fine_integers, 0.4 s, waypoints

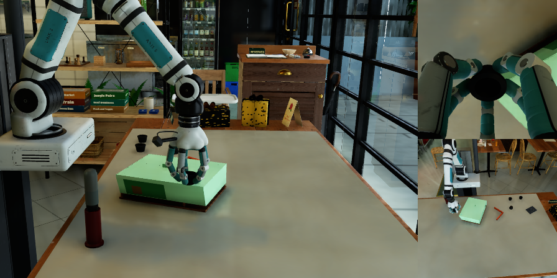R 489 -60 130, -1 0 -100, 34 94 0, 35, tips 0 -24 146, 24 -8 146, 16 21 146, -15 21 146, -24 -8 146. Base. Camera 534 -1257 573, 1 96 -27, 100 0 2
48903,-5990,12973,-5418,-30898,53,3531,0,-2431,14620,2367,-778,14617,1551,2132,14556,-1529,2140,14576,-2397,-775,14584,0,0,0

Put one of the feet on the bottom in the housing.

51865,-103,15714,-5409,-30882,-63,2037,0,-1233,14024,674,-269,13725,592,723,13759,-536,737,13778,-796,-187,13785,-24,-14,0
